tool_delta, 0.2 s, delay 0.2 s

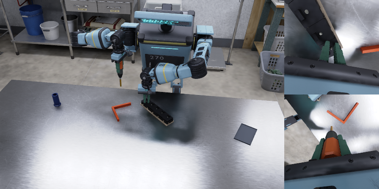R -136 857 1360, 0 100 -1, -39 -1 -92, 33. L 29 1086 1331, 0 100 0, -100 0 4, 13. Base. Camera 1133, 0 61 79, 100 0 0

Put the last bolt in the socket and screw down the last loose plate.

R500500499500500500467 L500500500500500500498 B500500500
